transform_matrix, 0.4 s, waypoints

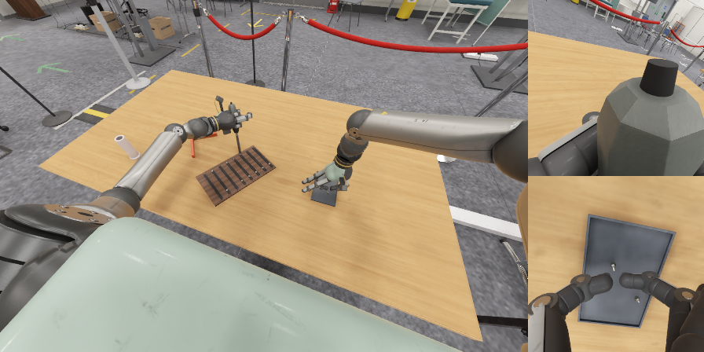R 553 -90 24, -13 1 -99, -29 96 5, 6, tips 0 -12 129, 23 103 129, 0 11 130, -23 98 133. L 723 322 156, 83 -53 -16, -46 -83 33, 0, tips 0 4 140, 23 33 49, 0 18 74, -23 33 49. Base. Head 20 55. Camera 123 27 640, 54 20 -82, 35 -94 0
right matrix: -0.948 -0.290 -0.127 0.553 -0.294 0.956 0.013 -0.090 0.118 0.050 -0.992 0.024; gripper: 0.006; thumb: 0.000 -0.012 0.129; index: 0.023 0.103 0.129; middle: 0.000 0.011 0.130; ring: -0.023 0.098 0.133
left matrix: 0.303 -0.460 0.835 0.723 0.200 -0.826 -0.527 0.322 0.932 0.327 -0.158 0.156; gripper: 0.000; thumb: 0.000 0.004 0.140; index: 0.023 0.033 0.049; middle: 0.000 0.018 0.074; ring: -0.023 0.033 0.049
base: 0.000 0.000 0.000
head: 0.354 0.959

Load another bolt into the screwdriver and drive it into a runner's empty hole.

right matrix: -0.943 -0.306 -0.129 0.553 -0.309 0.951 0.010 -0.090 0.119 0.049 -0.992 0.022; index: 0.023 0.102 0.129; middle: 0.000 0.010 0.130; ring: -0.023 0.102 0.129
left matrix: 0.309 -0.458 0.834 0.723 0.197 -0.827 -0.527 0.322 0.930 0.327 -0.165 0.156; thumb: 0.000 -0.003 0.137; index: 0.017 -0.012 0.021; middle: 0.005 -0.011 0.021; ring: -0.017 -0.014 0.020
